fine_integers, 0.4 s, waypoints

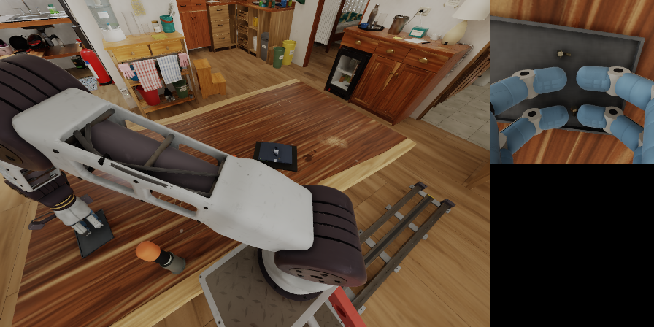R 767 495 769, -5 13 -99, 95 32 0, 7, tips 18 -11 131, 18 11 130, -18 12 131, -18 -12 130. Base. Head -34 50. Camera 275 147 1377, 53 -36 -77, -56 -83 0
76742,49539,76930,-17625,-24588,-1175,681,1814,-1148,13073,1842,1133,13047,-1842,1175,13080,-1842,-1154,13022,0,0,0,-5948,8728

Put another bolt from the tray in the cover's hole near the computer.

76767,49570,76535,-17489,-24591,-896,712,1819,-1137,13014,1842,1215,13067,-1842,1201,13008,-1842,-1179,13037,0,1,0,-5938,8728
